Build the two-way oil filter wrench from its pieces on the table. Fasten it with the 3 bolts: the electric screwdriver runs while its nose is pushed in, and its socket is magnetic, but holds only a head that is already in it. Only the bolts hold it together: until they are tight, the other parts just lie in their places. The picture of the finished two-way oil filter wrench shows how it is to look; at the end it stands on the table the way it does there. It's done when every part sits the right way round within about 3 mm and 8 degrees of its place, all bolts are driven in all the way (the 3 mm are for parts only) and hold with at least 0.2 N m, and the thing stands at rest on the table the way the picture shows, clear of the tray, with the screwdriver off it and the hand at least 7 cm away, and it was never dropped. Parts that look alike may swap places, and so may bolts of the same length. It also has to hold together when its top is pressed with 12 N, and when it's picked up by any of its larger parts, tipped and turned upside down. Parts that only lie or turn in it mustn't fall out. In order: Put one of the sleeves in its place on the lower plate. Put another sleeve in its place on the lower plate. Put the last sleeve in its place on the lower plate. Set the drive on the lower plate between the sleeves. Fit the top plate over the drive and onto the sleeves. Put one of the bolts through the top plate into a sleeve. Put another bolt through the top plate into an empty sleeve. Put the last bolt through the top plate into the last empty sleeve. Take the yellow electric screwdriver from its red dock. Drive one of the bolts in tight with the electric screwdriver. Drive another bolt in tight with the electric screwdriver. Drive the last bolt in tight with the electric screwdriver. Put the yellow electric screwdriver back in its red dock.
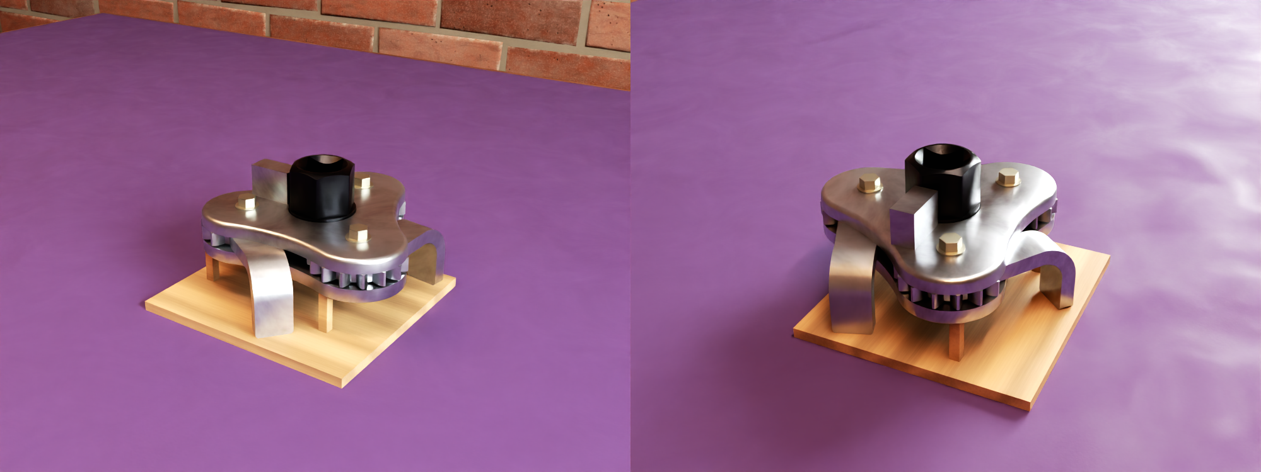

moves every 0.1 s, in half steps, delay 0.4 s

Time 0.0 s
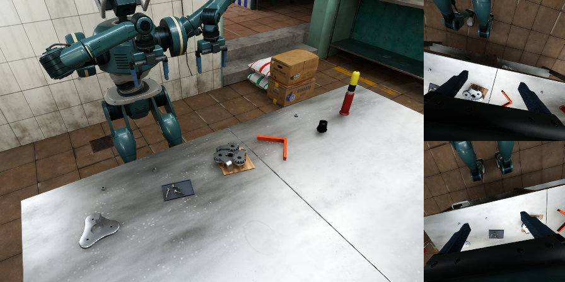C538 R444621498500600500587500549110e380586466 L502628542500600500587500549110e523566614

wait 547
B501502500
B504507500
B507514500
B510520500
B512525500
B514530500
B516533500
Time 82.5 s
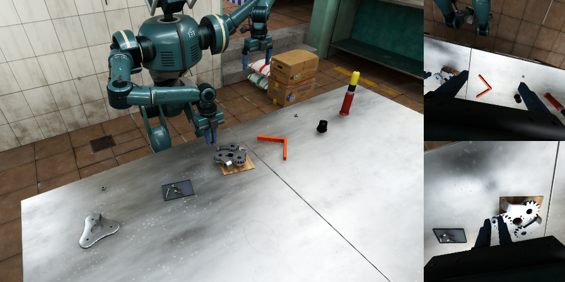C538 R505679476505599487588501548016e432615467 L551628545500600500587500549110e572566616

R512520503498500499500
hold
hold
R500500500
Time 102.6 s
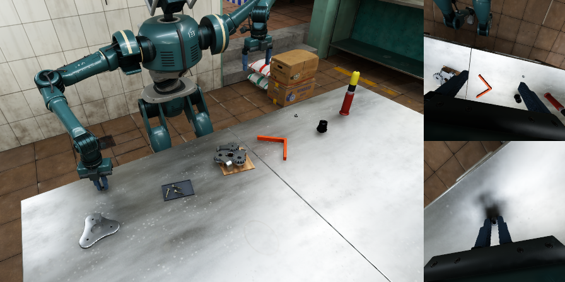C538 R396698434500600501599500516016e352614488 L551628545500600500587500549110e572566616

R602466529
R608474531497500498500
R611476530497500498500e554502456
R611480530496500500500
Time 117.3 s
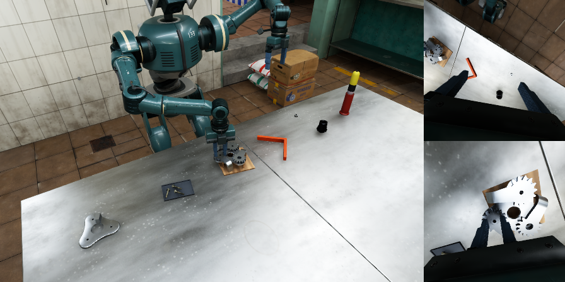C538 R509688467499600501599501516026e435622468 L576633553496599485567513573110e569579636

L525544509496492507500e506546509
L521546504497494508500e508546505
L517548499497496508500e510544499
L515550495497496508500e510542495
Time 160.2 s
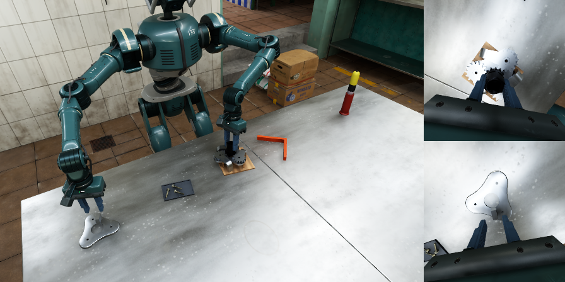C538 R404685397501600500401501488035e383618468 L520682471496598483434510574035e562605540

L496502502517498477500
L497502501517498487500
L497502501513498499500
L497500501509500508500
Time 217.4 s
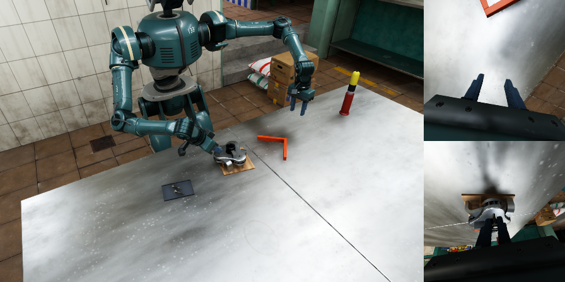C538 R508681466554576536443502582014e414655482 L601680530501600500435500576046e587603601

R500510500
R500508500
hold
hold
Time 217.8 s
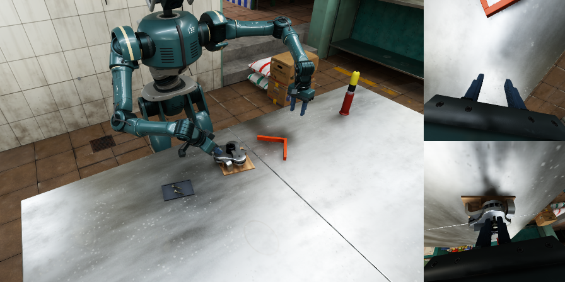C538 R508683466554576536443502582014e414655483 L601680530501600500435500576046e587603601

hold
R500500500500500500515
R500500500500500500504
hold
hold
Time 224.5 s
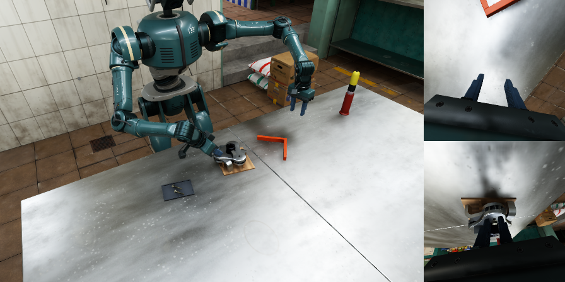C538 R508684466554576536443502582018e414655483 L601680530501600500435500576046e586603601

R500460500
R503476502
hold
hold
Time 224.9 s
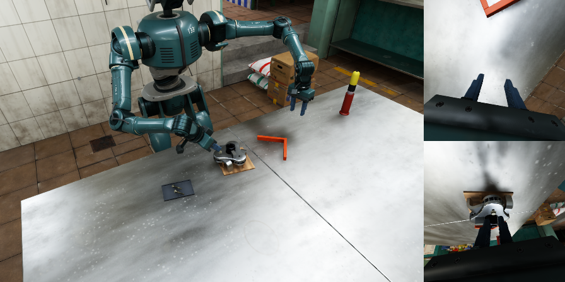C538 R506675465554576536443502582018e413653480 L601680530501600500435500576046e587603601

hold
hold
hold
B500504499
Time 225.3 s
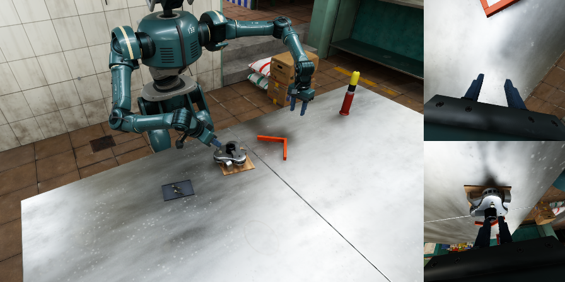C538 R506671465554576536443502582018e414651480 L601680530501600500435500576046e587603601

B500511497
L502502501 B499519494
B499525492
B499530491
B499533490
B499535489
B499535489
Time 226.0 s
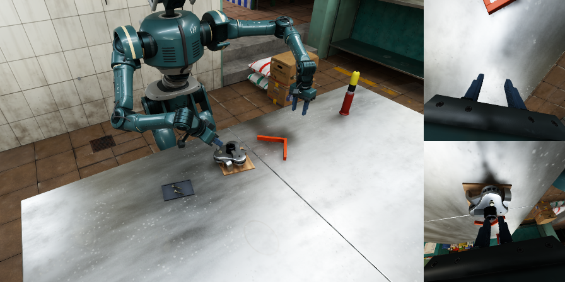C538 R510672467555576535443502582018e418652484 L605680531501600500436500577046e593603602

B500533490
B500529491
B499524492
B499519494
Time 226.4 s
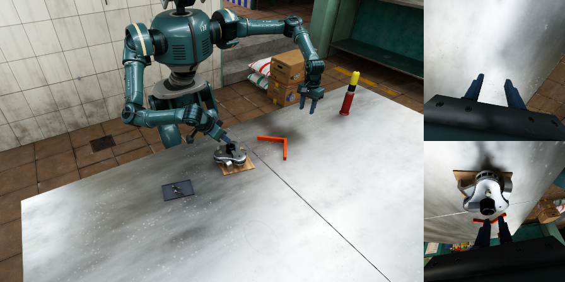C538 R518671473556576534446502584018e427652492 L615680534501600500438500579046e605603605

B500512496
hold
hold
hold
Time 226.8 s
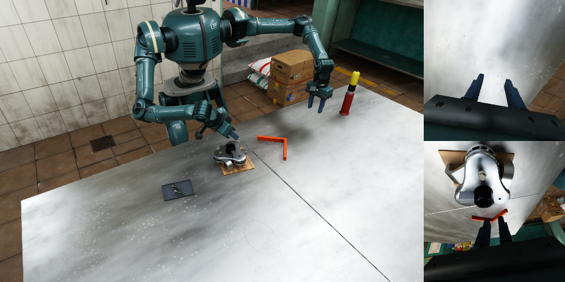C538 R526672477556576532448502585018e434652498 L624680536500600500440500580046e615603607

hold
hold
hold
hold
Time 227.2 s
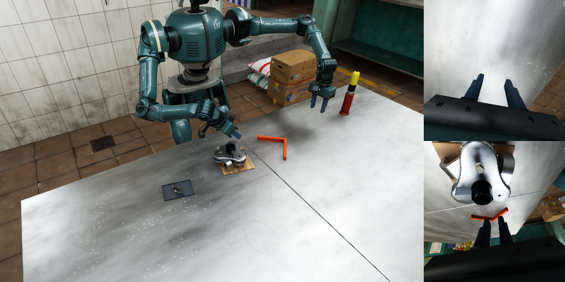C538 R527672477557576532448502586018e435652498 L626680536501600500441500581046e616603607

hold
hold
hold
hold
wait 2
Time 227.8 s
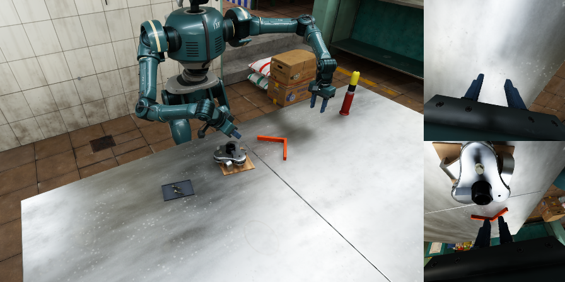C538 R527672477557576532448502586018e435652499 L626680536501600500441500581046e616603607

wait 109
R500500500500500500504
R490498493495496497500
R476494485487488495500
R458494473473478490500
R443494462465470486500
R437498457457464483500
R437500457454460484500
R440504459451458485500
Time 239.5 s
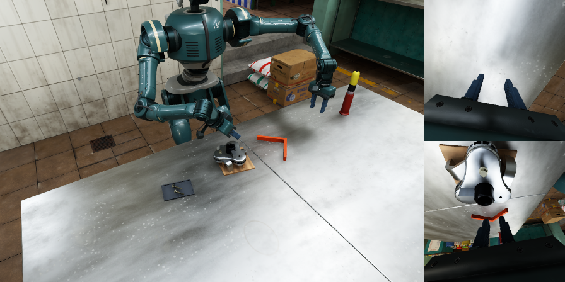C538 R524671475557577530444509582022e431651498 L626680536501600500441500581046e616603607

R443504462450458487500
R445508463451458490500
R447508463451458490500
R447510463450458491500
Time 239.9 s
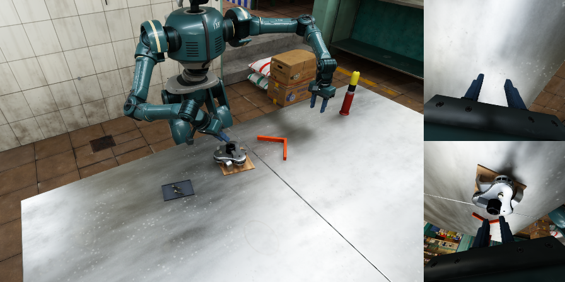C538 R511670467559578521428539557022e420649498 L626680536501600500441500581046e616603607

R448512465449458493500
R448512465450458496500
R448512465450456496500
R451514465450458496500
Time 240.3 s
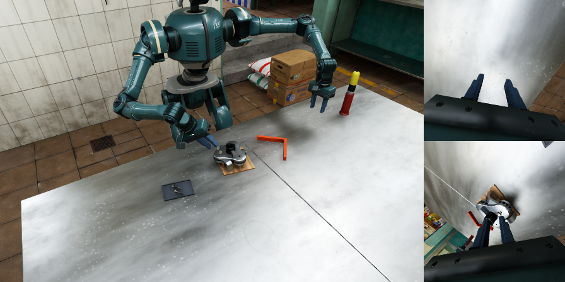C538 R500672459561579511421559516022e410647500 L626680536501600500441500581046e616603607

R448518465449458498500
R448518465450458500500
R446520464449458502500
R447522463448460504500e473500520
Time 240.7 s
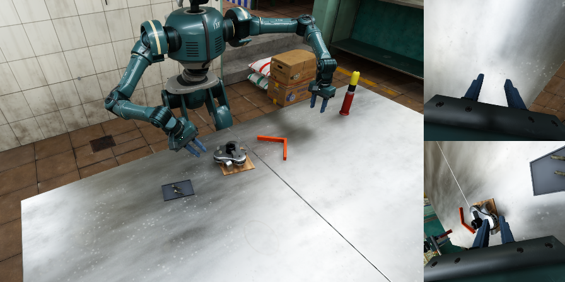C538 R489674452562579501425559470022e401645503 L626680536501600500441500581046e616603607

R446526462448460504500
R444532461452460506500
R443536462453462507500
R452532467460470506500
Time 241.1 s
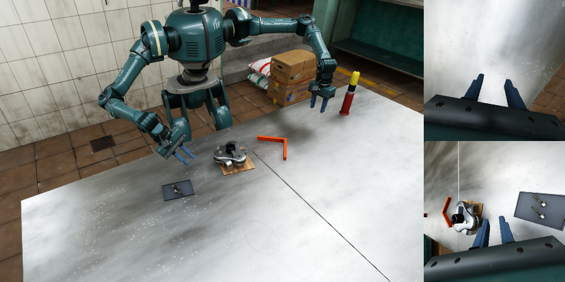C538 R478678444563577491440541431022e395644507 L626680536501600500441500581046e616603607

R463526476470478504500
R478516486485488503500
R491508495495496502500
hold
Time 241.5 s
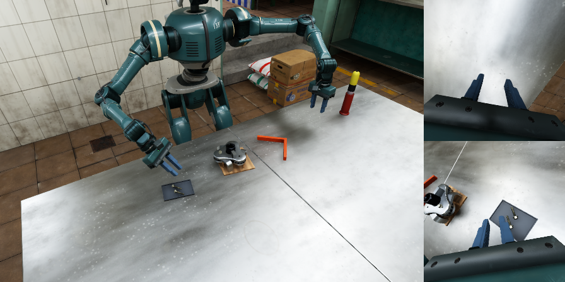C538 R467685437563575482462511408022e391644510 L626680536501600500441500581046e616603607

hold
hold
hold
hold
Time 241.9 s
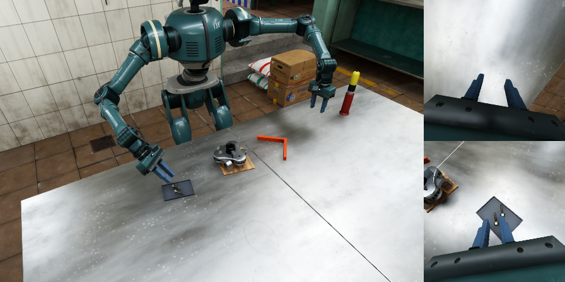C538 R463688434564574480469501405022e391644511 L626680536501600500441500581046e616603607

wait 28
R501504498
R505516498500502500500
R508528498500504500500
R508534498
R508532498
R505522498
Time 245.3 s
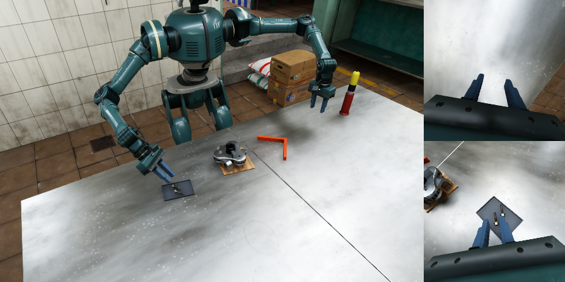C538 R463688434564574479468501405022e391645511 L626680536501600500441500581046e616603607

R503514499
R503508499
R503508499
hold
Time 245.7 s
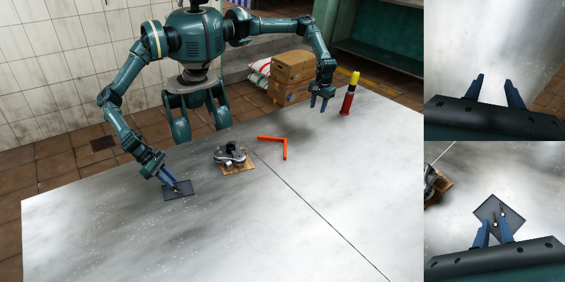C538 R465695433563574479467501406022e394647511 L626680536501600500441500581046e616603607

hold
R500498500500500500479
hold
hold
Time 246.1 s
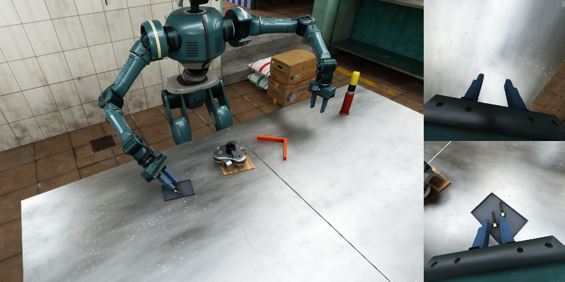C538 R465696433563574479467501406022e394648511 L626680536501600500441500581046e616603607

hold
hold
hold
hold
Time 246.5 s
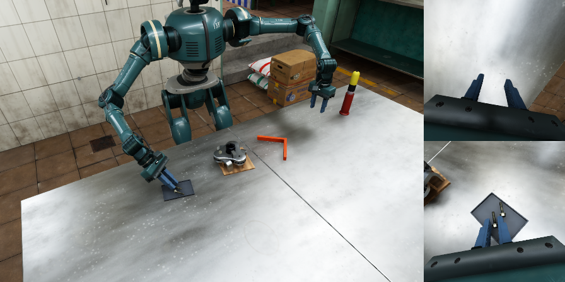C538 R465696433563574479467501406014e394648511 L626680536501600500441500581046e616603607

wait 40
R500492500497500501500
R499476502497498501500
R504452505493492508500
R513430509487484516500
R525420520480478525500
R539422533475472530500
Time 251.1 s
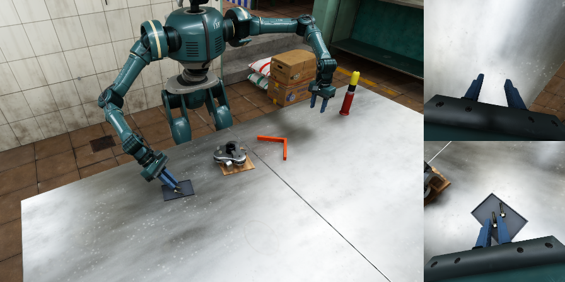C538 R465694433563574478467500406014e393647511 L626680536501600500441500581046e616603607

R552430542473466533500
R560442548474462536500
R566452554476460540500
R568462555478458540500
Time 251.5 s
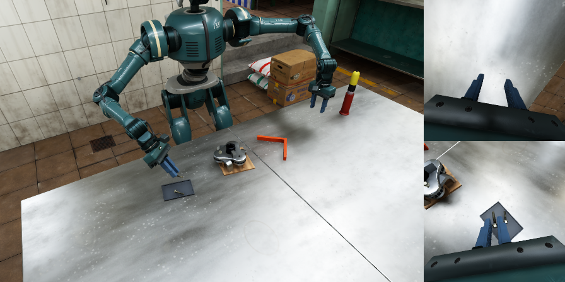C538 R470679437554581476483483403014e391640507 L626680536501600500441500581046e616603607

R568470555478456541500
R568476555481456540500
R569482558483456541500
R571488559485456540500
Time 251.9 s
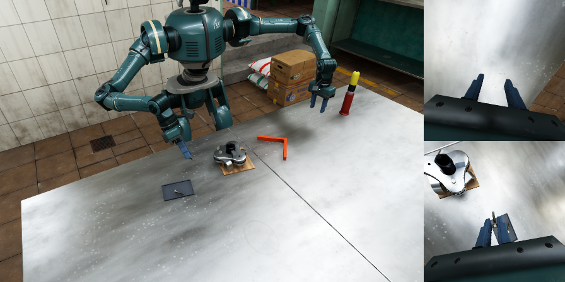C538 R483669448537589474518465408014e399637499 L626680536501600500441500581046e616603607

R571494559489456542500e602494471
R572500561492456541500e606478473
R575508563494456540500e604454472
R576518561494458540500e605444477
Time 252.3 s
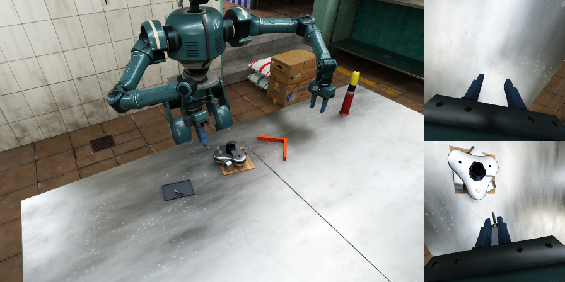C538 R497665460519594471556465425014e416635491 L626680536501600500441500581046e616603607

R568532555496462537500e601454491
R558548549499466531500
R538554534501474523500
R520548518501484514500
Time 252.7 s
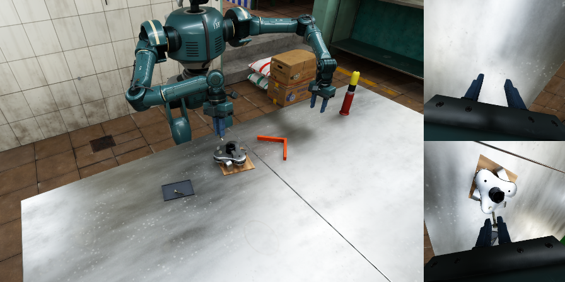C538 R513666473500595469584483448014e439628486 L626680536501600500441500581046e616604607

R506530506502492505500
R500514500501496503500
hold
hold
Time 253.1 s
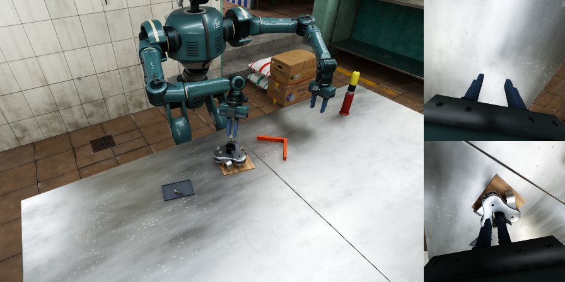C538 R521676480489594467594499466014e453626487 L626680536501600500441500581046e616603607

hold
hold
hold
hold
hold
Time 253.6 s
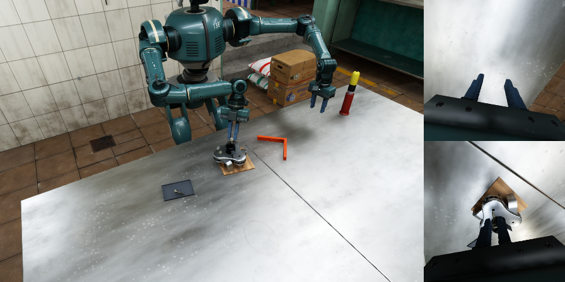C538 R521678480488594467594500467014e453627488 L626680536501600500441500581046e616603607

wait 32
R501502503497500501500
R503504504496500500500
R504506505495500502500
R503506504495500502500
R501506503
R500506500
hold
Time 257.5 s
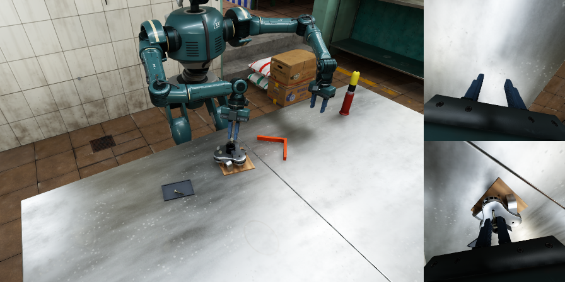C538 R522679481488593465594500467014e454627488 L626680536501600500441500581046e616603607

R501502498
R501502498
R499502497
R499502497
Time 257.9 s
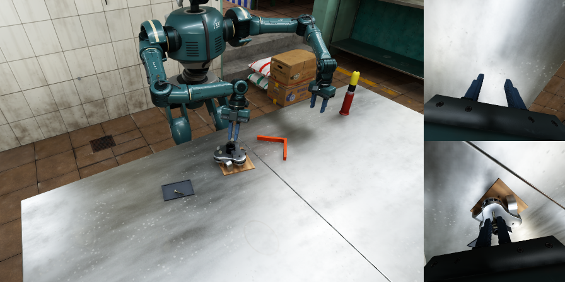C538 R522680481488592464594500467014e455627488 L626680536501600500441500581046e616603607

R499502497497500501500
R502500501486500504500
R503502504473500508500e530482503
R503502506467500512500e541470504
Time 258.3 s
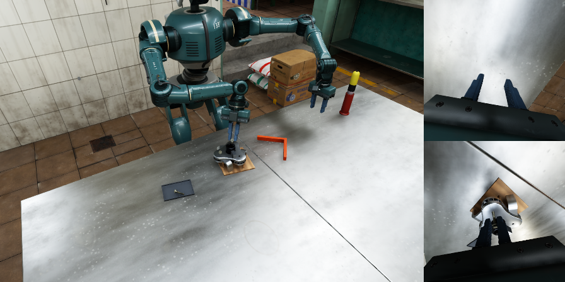C538 R522680480488592464594500467014e454628488 L626680536501600500441500581046e616603607

R502502505467500510500e543470505
R502502505475500509500
R501502503483500507500e527486508
R502500501491500504500
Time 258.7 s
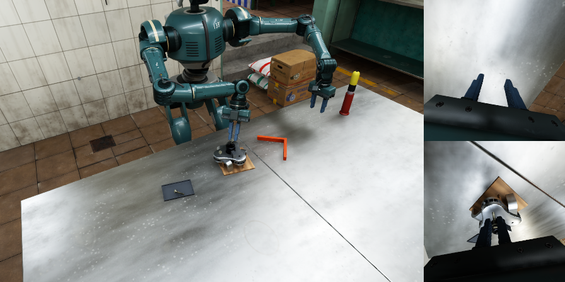C538 R522680481483585450595500467014e460624489 L626680536501600500441500581046e616603607

hold
hold
hold
hold
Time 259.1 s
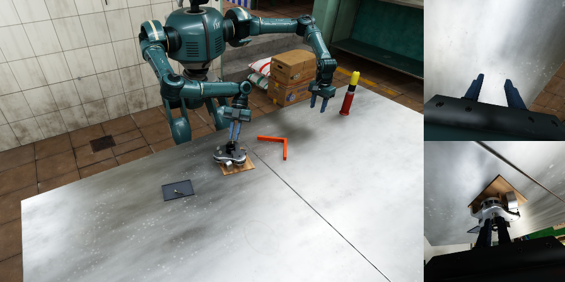C538 R523680482479576439595500467014e466621490 L626680536501600500441500581046e616603607

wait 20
R500502500
R500504500e503490499
R500506500
R500504500e505484498
R500506500
R500508500e507486499
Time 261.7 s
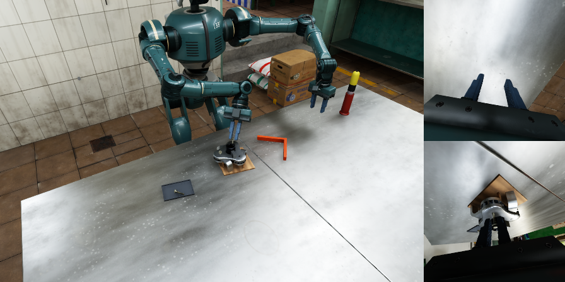C538 R523681482479576439595500467014e466621490 L626680536501600500441500581046e616603607

R500510500
R500510500e506488501
R500508500
hold
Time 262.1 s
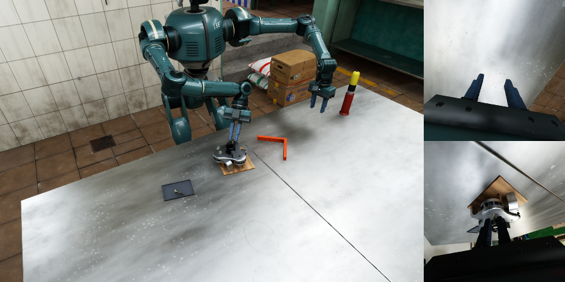C538 R523682482479576439595500467014e467618490 L626680536501600500441500581046e616603607

hold
hold
hold
R500500500500500500514
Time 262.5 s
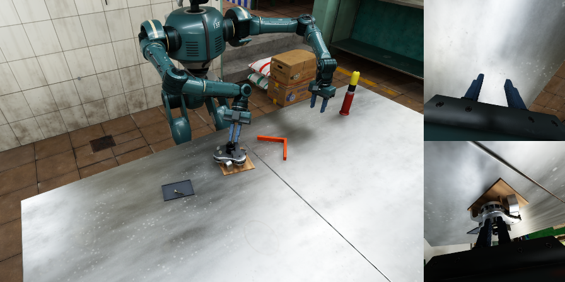C538 R523684482479576439595500467014e468617490 L626680536501600500441500581046e616603607

R500500500500500500504
hold
hold
hold
hold
